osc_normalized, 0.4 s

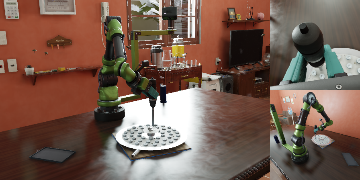R 328 29 939, -5 78 -62, 100 7 1, 36. Camera 1256 -786 1228, -77 60 -21, 62 79 -3

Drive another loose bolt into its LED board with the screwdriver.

[0.002, -0.001, -0.018, 0.000, 0.000, 0.000, 0.43]
